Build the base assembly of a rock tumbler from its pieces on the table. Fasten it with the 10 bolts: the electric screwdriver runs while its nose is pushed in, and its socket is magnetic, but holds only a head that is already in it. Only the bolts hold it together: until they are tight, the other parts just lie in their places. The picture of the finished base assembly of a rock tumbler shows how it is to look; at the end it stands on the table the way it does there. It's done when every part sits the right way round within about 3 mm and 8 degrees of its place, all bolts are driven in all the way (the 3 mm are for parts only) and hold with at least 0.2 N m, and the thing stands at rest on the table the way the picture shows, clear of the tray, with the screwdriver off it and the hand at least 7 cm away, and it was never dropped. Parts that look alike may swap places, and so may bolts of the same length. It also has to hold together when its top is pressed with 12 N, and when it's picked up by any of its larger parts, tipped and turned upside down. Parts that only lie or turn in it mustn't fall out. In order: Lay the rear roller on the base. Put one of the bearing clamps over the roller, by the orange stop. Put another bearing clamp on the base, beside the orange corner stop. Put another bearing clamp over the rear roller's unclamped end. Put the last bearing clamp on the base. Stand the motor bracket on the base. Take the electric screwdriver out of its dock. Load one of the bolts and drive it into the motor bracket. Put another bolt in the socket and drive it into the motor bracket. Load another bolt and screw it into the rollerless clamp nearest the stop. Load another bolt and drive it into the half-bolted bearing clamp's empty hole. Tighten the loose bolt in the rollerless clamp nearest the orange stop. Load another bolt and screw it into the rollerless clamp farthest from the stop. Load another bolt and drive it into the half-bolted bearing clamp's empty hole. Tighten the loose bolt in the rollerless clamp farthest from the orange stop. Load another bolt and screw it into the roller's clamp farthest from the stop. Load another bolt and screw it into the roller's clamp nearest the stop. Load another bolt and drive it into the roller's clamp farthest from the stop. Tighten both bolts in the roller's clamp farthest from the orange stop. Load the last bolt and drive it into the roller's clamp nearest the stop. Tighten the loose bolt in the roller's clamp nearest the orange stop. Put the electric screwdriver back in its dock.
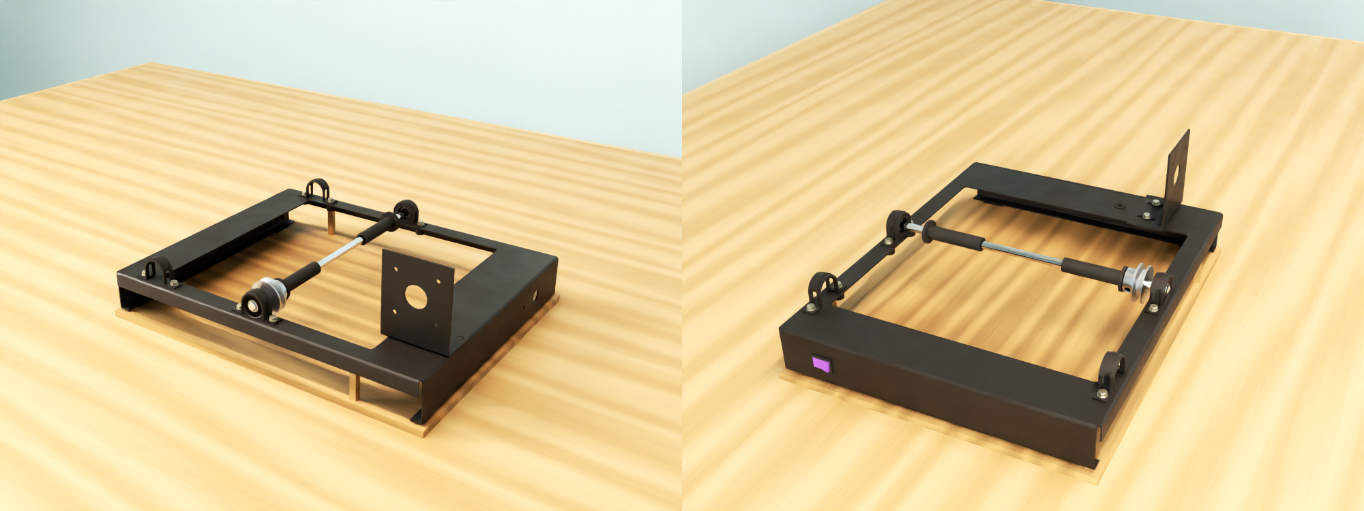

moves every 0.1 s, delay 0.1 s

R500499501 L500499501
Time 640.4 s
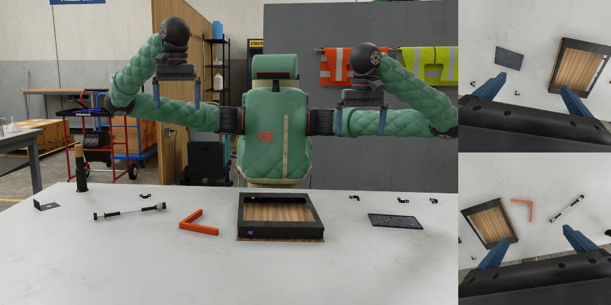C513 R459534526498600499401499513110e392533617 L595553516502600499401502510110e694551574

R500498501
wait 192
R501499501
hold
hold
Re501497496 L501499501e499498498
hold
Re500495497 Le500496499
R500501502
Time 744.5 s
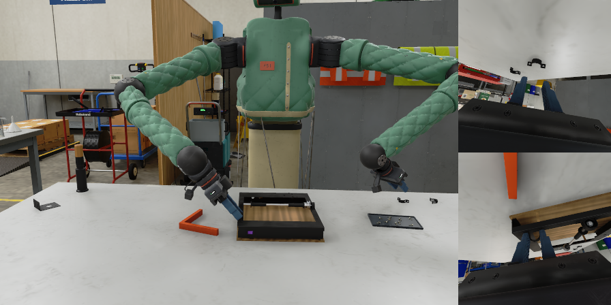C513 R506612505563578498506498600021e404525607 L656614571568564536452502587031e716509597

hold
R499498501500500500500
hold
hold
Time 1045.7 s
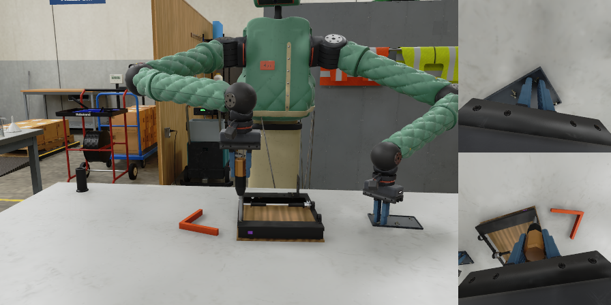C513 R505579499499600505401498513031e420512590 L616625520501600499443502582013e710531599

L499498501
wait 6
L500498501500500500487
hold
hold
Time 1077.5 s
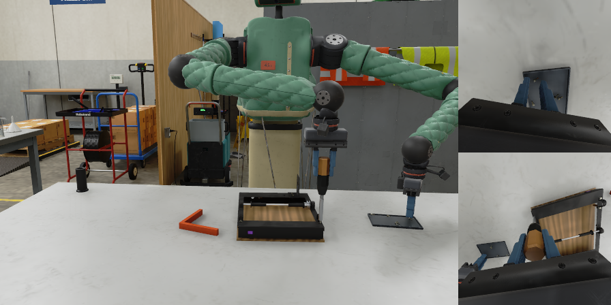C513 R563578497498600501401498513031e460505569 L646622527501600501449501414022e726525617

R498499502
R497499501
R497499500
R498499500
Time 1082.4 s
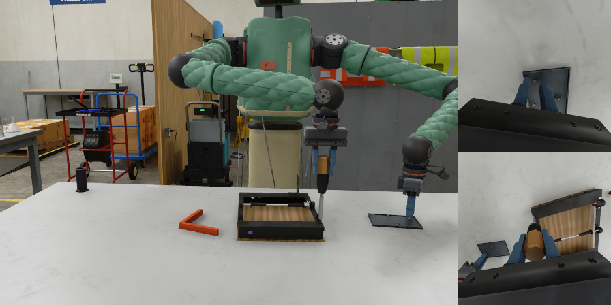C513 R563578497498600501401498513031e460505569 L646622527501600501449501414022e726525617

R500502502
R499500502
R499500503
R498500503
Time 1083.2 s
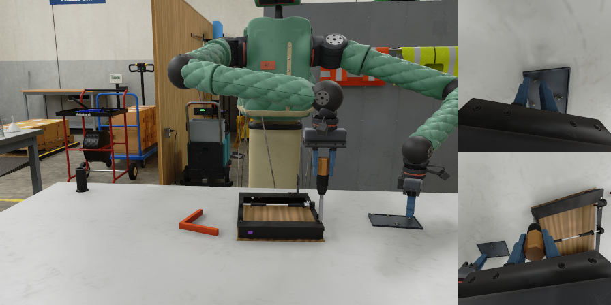C513 R563578497499600501401499513031e460505569 L646622527501600501449501414022e726525617

R499499500
R500499501
R501500502
hold
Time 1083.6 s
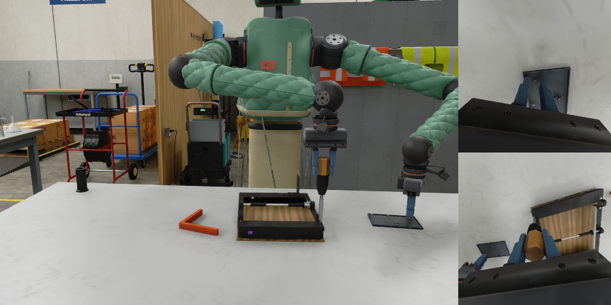C513 R563578497498600501401498513031e461505569 L646622527501600501449501414022e726525617

R500499503
R499499503
R498499503
R497499502
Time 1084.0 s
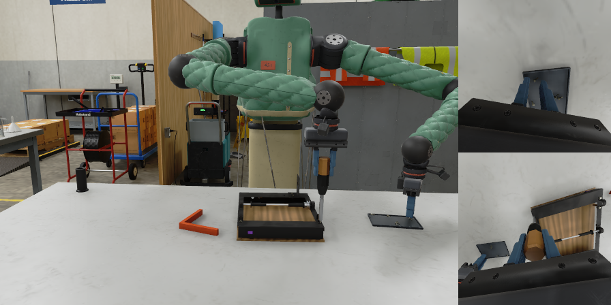C513 R563578497498600501401498513031e460505569 L646622527501600501449501414022e726525617

R497499502
R497498500
R498497499
R499498499
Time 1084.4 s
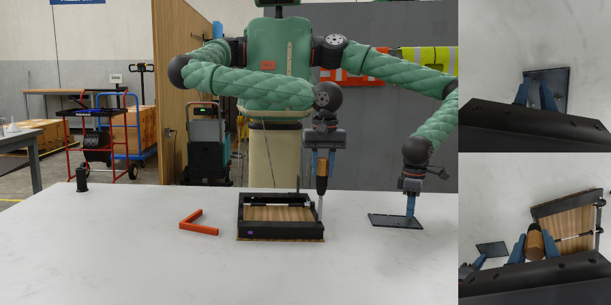C513 R562579497498600501401498513031e460505570 L646622527501600501449501414022e726525617

R500499500
R501500500
R501499501
R501499502
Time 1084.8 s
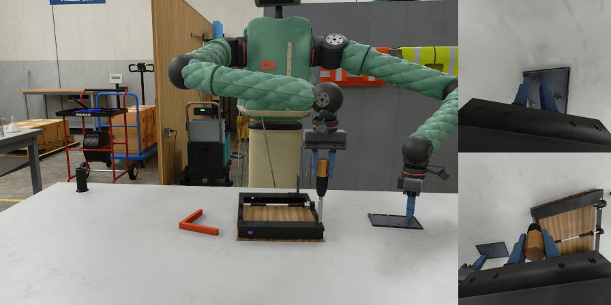C513 R563580497498600501401498513031e461505569 L646622527501600501449501414022e726525617

R500500503
R500500504
R498500503
R497499503
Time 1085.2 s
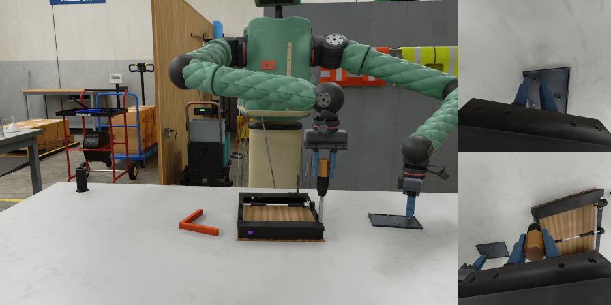C513 R563580497498600501401498513031e460506569 L646622527501600501449501414022e726525617

R497500503
R497499502
R497499501
R497499500
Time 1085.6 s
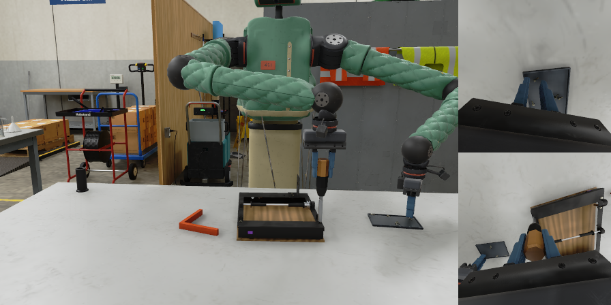C513 R563580498499600501401499513031e459506570 L646622527501600501449501414022e726525617

R498499500
R499499500
R500499501
hold
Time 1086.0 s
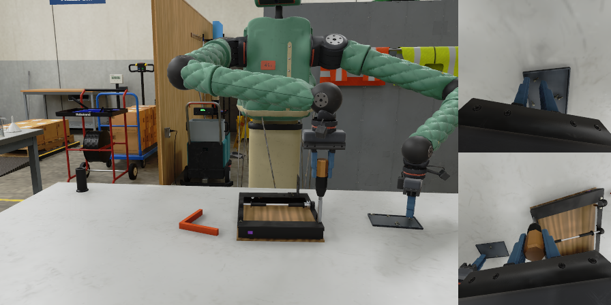C513 R562580497499600502401499513031e460506570 L646622527501600501449501414022e726525617

hold
R500499501
hold
hold
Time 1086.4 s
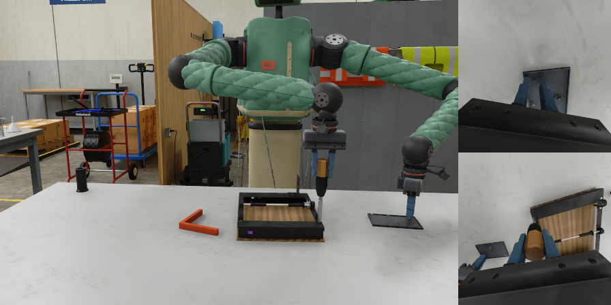C513 R563580497498600501401498513031e460506569 L646622527501600501449501414022e726525617

hold
hold
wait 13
R499500501
R499502501
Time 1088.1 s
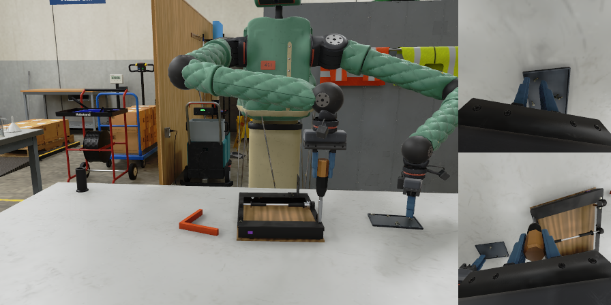C513 R563580497498600501401498513031e460506569 L646622527501600501449501414022e726525617

hold
R499502501
hold
hold
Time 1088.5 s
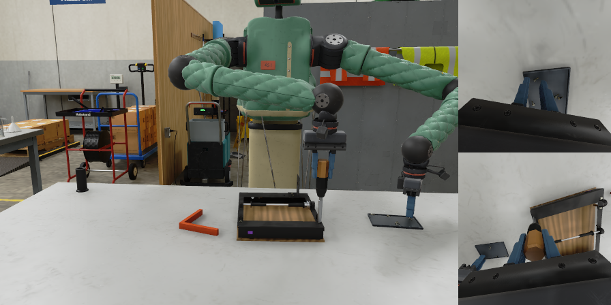C513 R563580497498600501401498513031e460506569 L646622527501600501449501414022e726525617

hold
R499502501
hold
hold
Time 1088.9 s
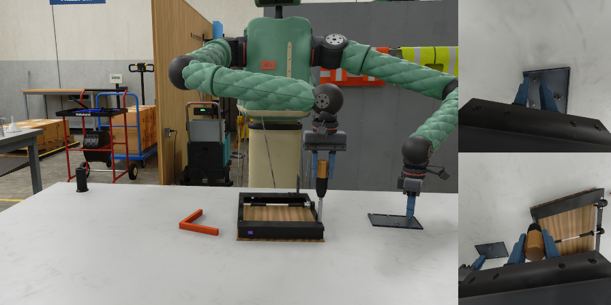C513 R563581497498600502401498513031e461506569 L646622527501600501449501414022e726525617

hold
hold
hold
hold
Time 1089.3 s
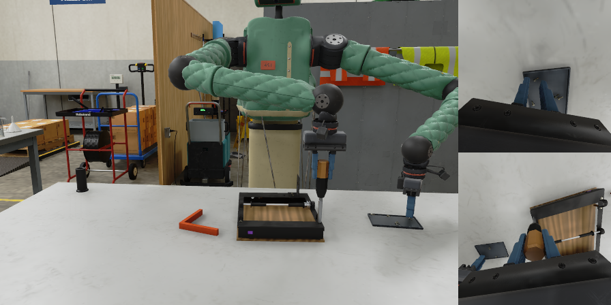C513 R563581497498600502401498513031e460506569 L646622527501600501449501414022e726525617

hold
hold
hold
hold
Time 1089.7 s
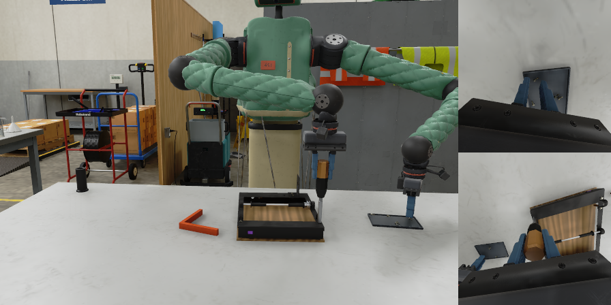C513 R563581497498600502401498513031e460506569 L646622527501600501449501414022e726525617

R499497501
R499493501
R499490501
R499485501
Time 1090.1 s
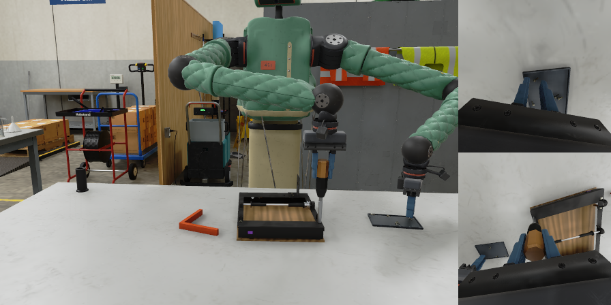C513 R563580497498600502401498513031e460506569 L646622527501600501449501414022e726525617

R499479501
R499477501
R499479500
R499484500
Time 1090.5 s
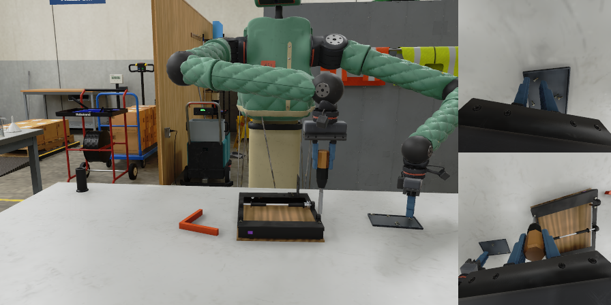C513 R563572497499600501401498513031e459501569 L646622527501600501449501414022e726525617

R499491501
hold
hold
hold
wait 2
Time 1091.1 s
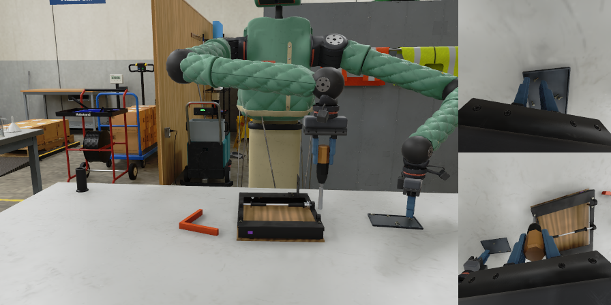C513 R563570497498600501401498513031e459501569 L646622527501600501449501414022e726525617

R499497501
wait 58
L499498501500500500491
L499499500
L500502500500499500500
L500503501500498500500
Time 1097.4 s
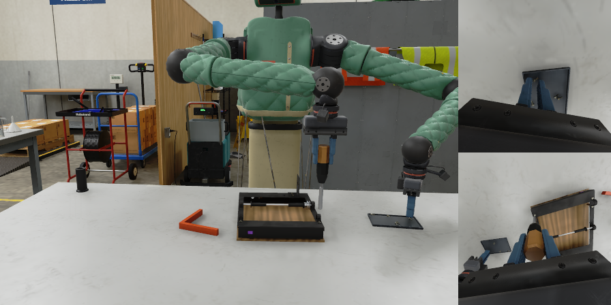C513 R563570497498600501401498513031e459500569 L646623527501600501450501413013e726526616

L499501501
hold
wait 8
L499499501
L499501501
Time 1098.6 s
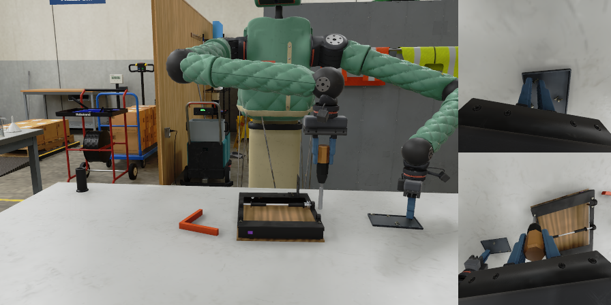C513 R563570497498600501401498513031e459500569 L646623527501600501451501413013e725526616

L499503501
L500502502
L499501502499500499500
L499502501
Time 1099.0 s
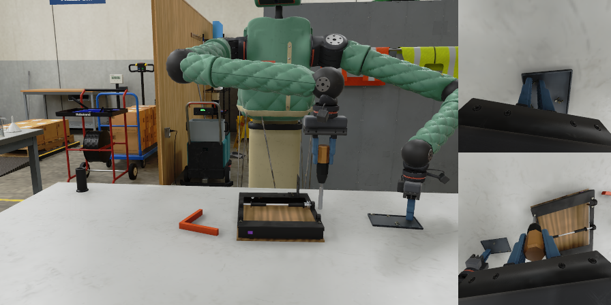C513 R563570497498600501401498513031e459500569 L646625527501600501451501413013e725527616

L498501501500500500500
L499498501500500500500
hold
L500498501
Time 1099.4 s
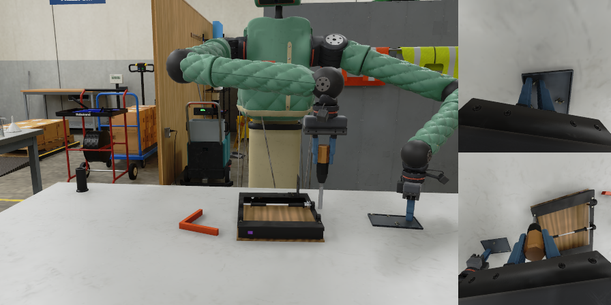C513 R563570497498600501401498513031e459501569 L646625527501600500451501413013e725527616

hold
hold
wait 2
L499498501500500500487
hold
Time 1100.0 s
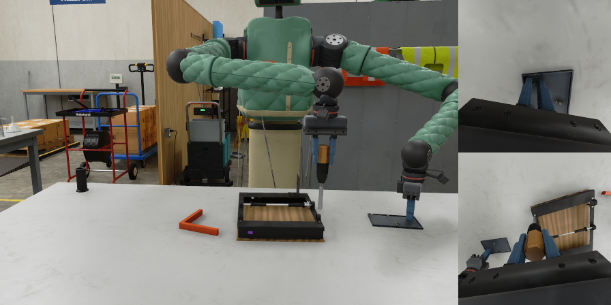C513 R563570497498600501401498513031e459500569 L646625527501600500451501413013e725527616

hold
hold
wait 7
L498495501
L496491500
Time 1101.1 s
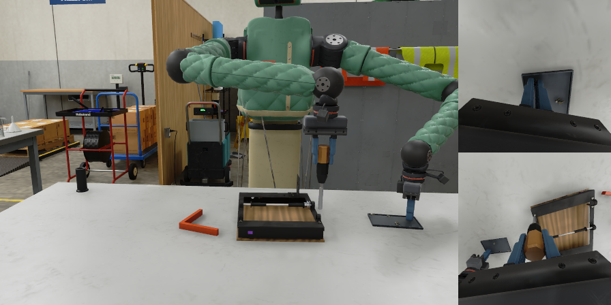C513 R563570497498600501401498513031e459500569 L646625527501600500451501413006e725527616

L493492501
L490497502
L492502502
L496504501
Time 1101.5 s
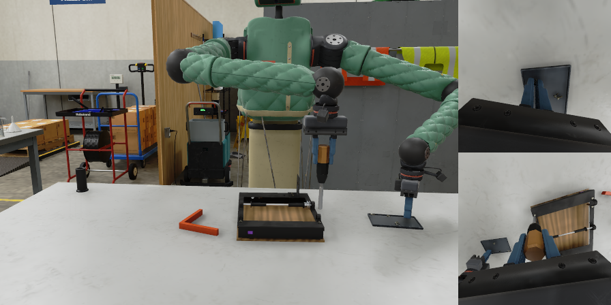C513 R563570497498600501401498513031e459500569 L643624527501600500451501413006e724528615

hold
hold
hold
hold
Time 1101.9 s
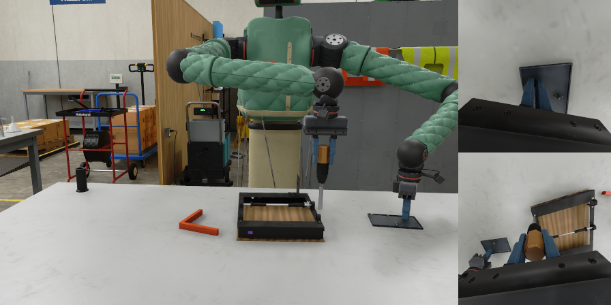C513 R563570497498600501401498513031e459500569 L642625527501600500451501413006e724528615

hold
L499499501500500500514
L499499501500500500507
hold
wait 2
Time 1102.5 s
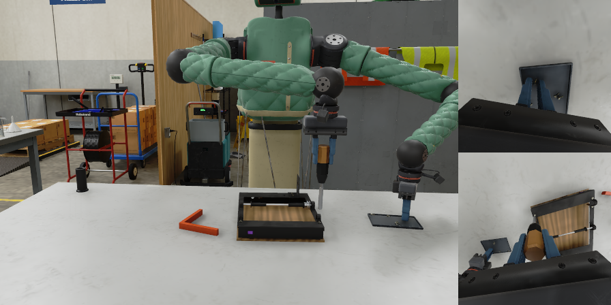C513 R563570497498600501401498513031e459500569 L642625527501600500451501413013e724528615

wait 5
L500497501
L501493501500502500500
L502490500500505500497
L504491498500510500506
L505494496500515500500
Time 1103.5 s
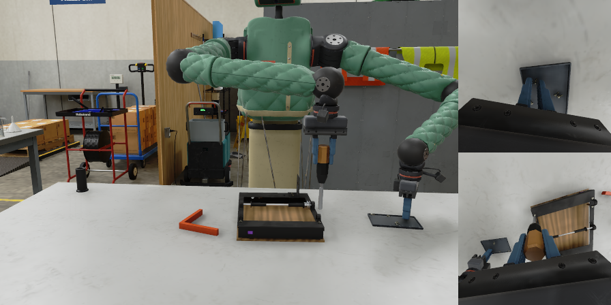C513 R563570497498600501401498513031e459500569 L643623527501600500446501416009e725527615

L505496497500514500500
L503497498500510500500
hold
hold
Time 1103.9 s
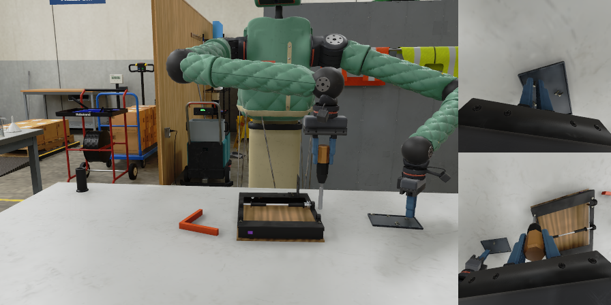C513 R563570497498600501401498513031e459500569 L645622525501600501432501426009e725526615

hold
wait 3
L500499501500501500500
hold
hold
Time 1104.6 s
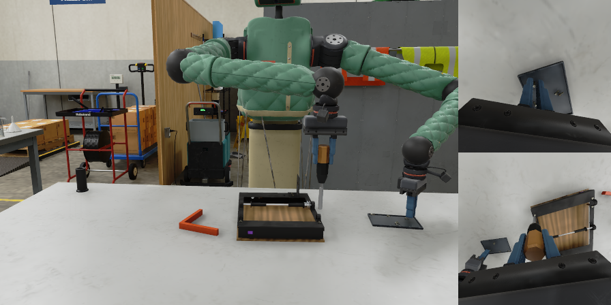C513 R563570497498600501401498513031e459500569 L645622525501600501432501427009e725526615

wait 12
L499498501
hold
L499498501499499500500
L499500501499496500500
L500502501500493499500
L500503501500492499500
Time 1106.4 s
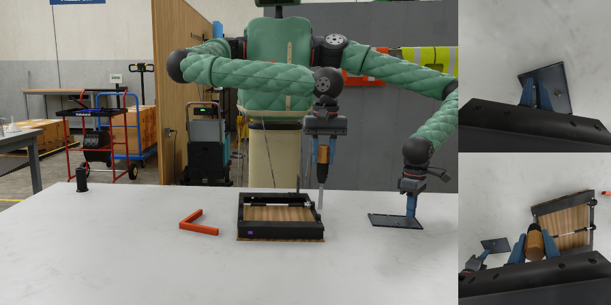C513 R563570497498600501401498513031e459500569 L645623525501600500435501424009e725526615

L499503501500494500500
L499503501
L499502501500499500500
L499501501
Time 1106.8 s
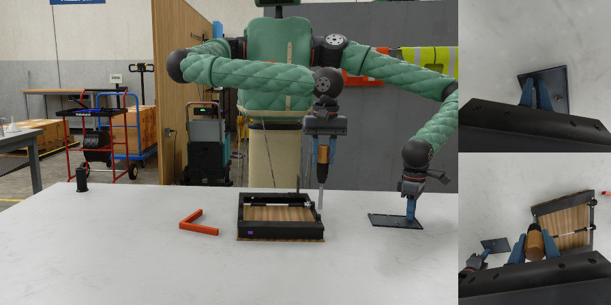C513 R563570497498600501401498513031e459500569 L645625525501600500440501420009e724528615

L499501501
hold
L499498501
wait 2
L500498501
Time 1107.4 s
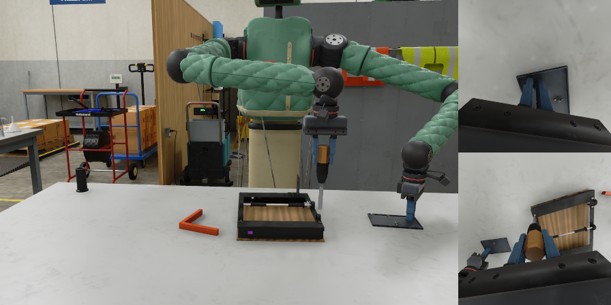C513 R563570497498600501401498513031e459500569 L645625525501600501440501420009e724528615

hold
hold
hold
L499498501500500500491
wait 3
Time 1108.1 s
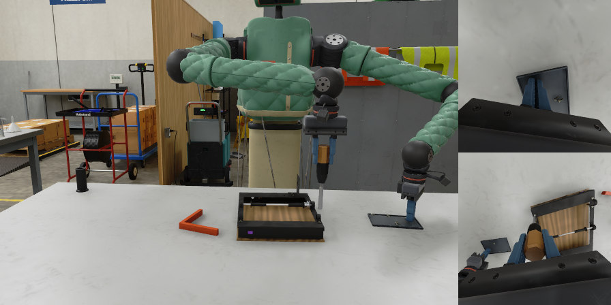C513 R563570497498600501401498513031e459500569 L645625525501600501440501420002e724528615

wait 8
R499497502
R501489505500505500500 L499491501
R505478509499511500500 L499481501500500501500
R512469517499518500500 L493471502502498506500
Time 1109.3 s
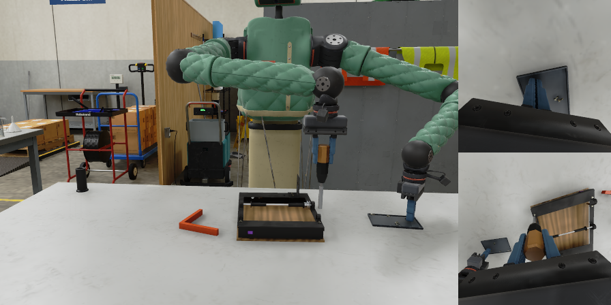C513 R563567498498600501402498518031e458499569 L645623525501600501440501420002e725526616

R518466525499524500500 L486466503505497513500
R525474533499527500500 L476463503509496522500
R529486539500527500500 L467462501512494528500
R530495540500525500500 L457469500514493531500
